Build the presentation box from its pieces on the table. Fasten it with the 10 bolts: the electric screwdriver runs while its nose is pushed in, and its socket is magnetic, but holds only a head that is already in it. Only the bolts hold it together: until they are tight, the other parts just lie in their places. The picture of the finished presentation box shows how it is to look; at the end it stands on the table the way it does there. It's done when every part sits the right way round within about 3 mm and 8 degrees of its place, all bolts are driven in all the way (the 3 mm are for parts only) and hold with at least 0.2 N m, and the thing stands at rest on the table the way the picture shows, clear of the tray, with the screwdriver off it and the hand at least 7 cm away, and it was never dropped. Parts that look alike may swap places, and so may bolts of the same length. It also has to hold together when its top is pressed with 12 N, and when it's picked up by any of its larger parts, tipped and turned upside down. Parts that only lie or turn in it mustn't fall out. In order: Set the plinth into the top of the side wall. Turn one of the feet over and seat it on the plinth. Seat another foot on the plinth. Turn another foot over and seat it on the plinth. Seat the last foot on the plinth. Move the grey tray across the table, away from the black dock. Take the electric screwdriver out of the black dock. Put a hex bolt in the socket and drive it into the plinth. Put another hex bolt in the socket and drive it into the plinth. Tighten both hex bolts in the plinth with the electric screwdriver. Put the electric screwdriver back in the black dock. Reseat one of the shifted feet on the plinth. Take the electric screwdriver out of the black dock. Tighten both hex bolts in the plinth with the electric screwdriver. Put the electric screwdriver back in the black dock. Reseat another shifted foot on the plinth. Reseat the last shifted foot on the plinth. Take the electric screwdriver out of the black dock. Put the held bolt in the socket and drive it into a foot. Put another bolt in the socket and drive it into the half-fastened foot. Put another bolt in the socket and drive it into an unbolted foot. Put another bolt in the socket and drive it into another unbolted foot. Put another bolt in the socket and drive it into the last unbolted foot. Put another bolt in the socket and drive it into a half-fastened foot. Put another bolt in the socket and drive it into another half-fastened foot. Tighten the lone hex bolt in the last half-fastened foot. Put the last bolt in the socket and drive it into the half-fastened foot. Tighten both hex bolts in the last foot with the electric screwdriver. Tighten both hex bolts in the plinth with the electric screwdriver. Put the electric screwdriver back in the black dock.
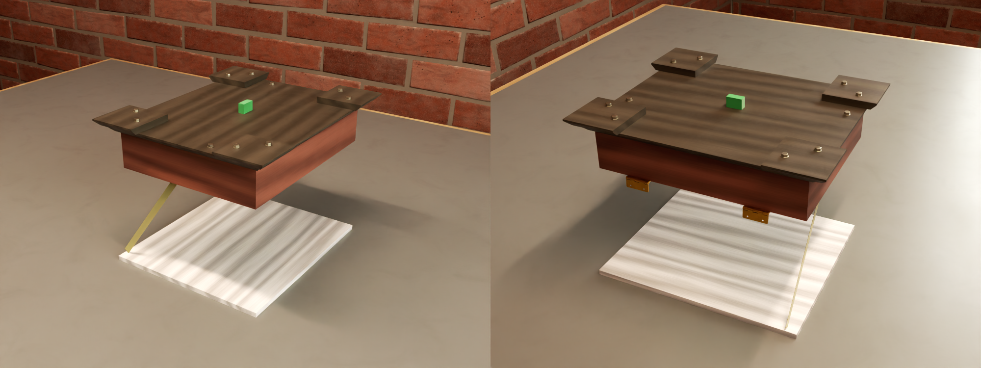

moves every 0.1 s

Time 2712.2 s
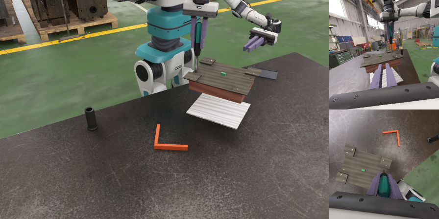C537 R533627525498600492405501533027e464563505 L596648565431514429428500569013e611637681

hold
hold
hold
hold
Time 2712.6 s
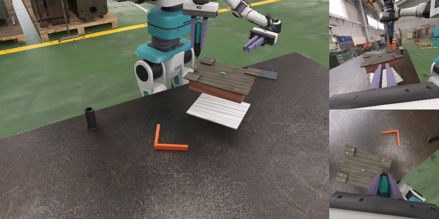C537 R533627525498600492405501533027e464563505 L596648565431514429428500569013e611637681

hold
hold
hold
hold
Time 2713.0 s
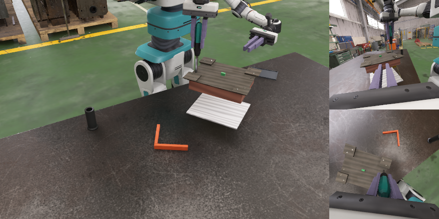C537 R533627525498600492405501533027e464563505 L596648565431514429428500569013e611637681

hold
hold
hold
hold
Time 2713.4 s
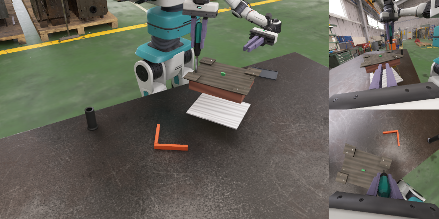C537 R533627525498600492405501533027e464563505 L596648565431514429428500569013e611637681

hold
hold
hold
hold
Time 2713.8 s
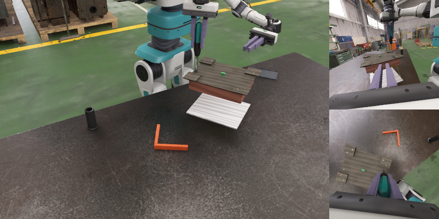C537 R533627525498600492405501533027e464563505 L596648565431514429428500569013e611637681

hold
hold
hold
hold
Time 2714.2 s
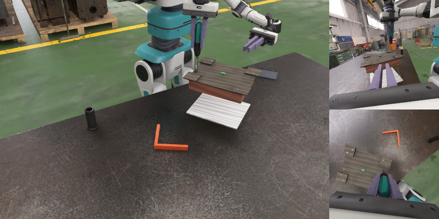C537 R533627525498600492405501533027e464563505 L596648565431514429428500569013e611637681

hold
hold
hold
hold
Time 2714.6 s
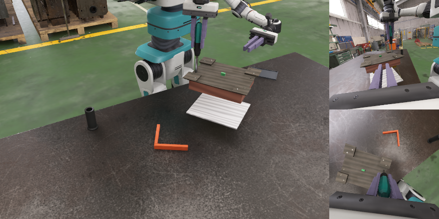C537 R533627525498600492405501533027e464563505 L596648565431514429428500569013e611637681

hold
hold
hold
hold
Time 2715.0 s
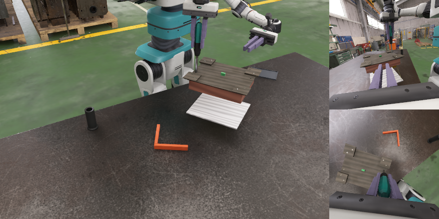C537 R533627525498600492405501533027e464563505 L596648565431514429428500569013e611637681

hold
hold
hold
hold
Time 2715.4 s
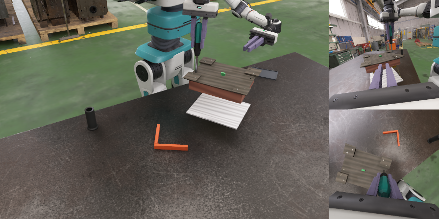C537 R533627525498600492405501533027e464563505 L596648565431514429428500569013e611637681

hold
hold
hold
hold
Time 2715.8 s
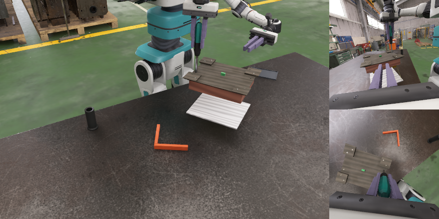C537 R533627525498600492405501533027e464563505 L596648565431514429428500569013e611637681

hold
hold
hold
hold
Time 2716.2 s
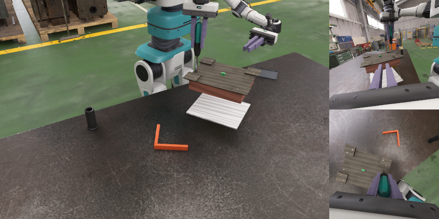C537 R533627525498600492405501533027e464563505 L596648565431514429428500569013e611637681

hold
hold
hold
hold
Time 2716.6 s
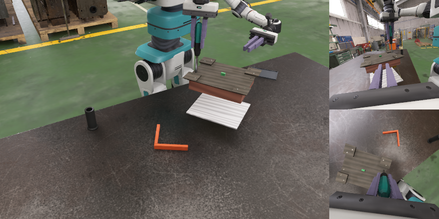C537 R533627525498600492405501533027e464563505 L596648565431514429428500569013e611637681

hold
hold
hold
hold
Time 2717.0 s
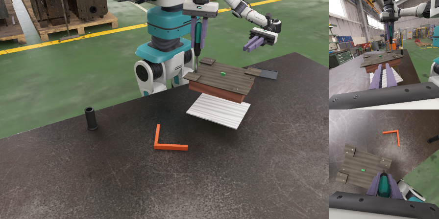C537 R533627525498600492405501533027e464563505 L596648565431514429428500569013e611637681

hold
hold
hold
hold
hold
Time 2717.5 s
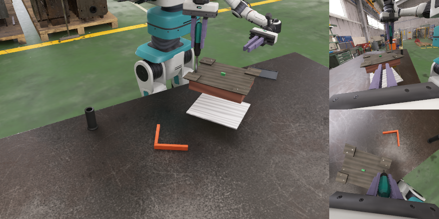C537 R533627525498600492405501533027e464563505 L596648565431514429428500569013e611637681

hold
hold
hold
hold
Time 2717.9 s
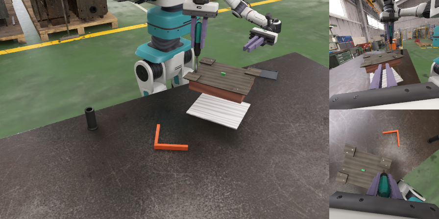C537 R533627525498600492405501533027e464563505 L596648565431514429428500569013e611637681

hold
hold
hold
hold
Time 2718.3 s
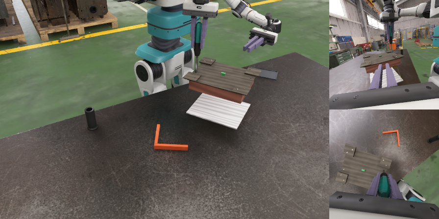C537 R533627525498600492405501533027e464563505 L596648565431514429428500569013e611637681

hold
hold
R500499500
R500498500
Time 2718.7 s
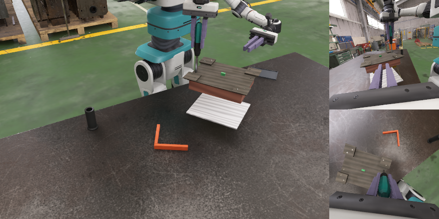C537 R533627525498600492405501533027e465563505 L596648565431514429428500569013e611637681

R500496500
R500494500500497501500
R499493500500491501500
R500496500501478502500
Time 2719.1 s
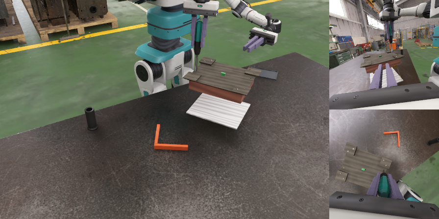C537 R533625525497600492404500527027e465563505 L596648565431514429428500569013e611637681

R500499500502465503500
R500500500502457503500e500502499
R500500500502453503500
R500500500502451504500
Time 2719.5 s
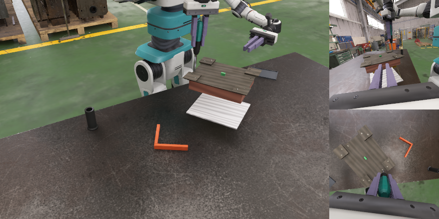C537 R533625525497600493406495465027e465564504 L596648565431514429428500569013e611637681

R500500500502451504500
R500499500502451503500
R500499500503451503500e500502499
R499499501503451503500
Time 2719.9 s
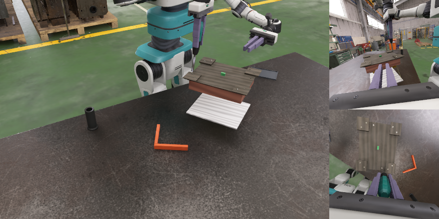C537 R533625525496600494456493411027e466567504 L596648565431514429428500569013e611637681

R500499501503450503500
R500499501503450503500
R500499501503451503500e503502499
R500499500502451503500
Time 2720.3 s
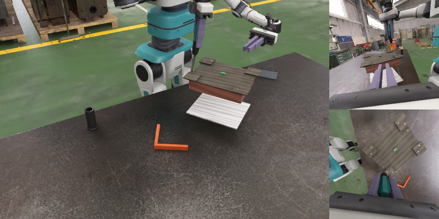C537 R534625525495600496530497405027e467568503 L596648565431514429428500569013e611637681

R500499500503451503500
R500500501503451503500
R500500501503450502500e501503499
R500500501504450502500
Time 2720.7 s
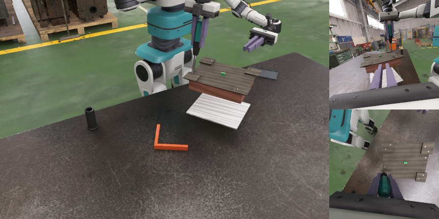C537 R534626525495600496587503452027e467570503 L596648565431514429428500569013e611637681

R500499500504451503500
R500499500503451502500
R500500501503451502500e501502500
R500500501504451502500
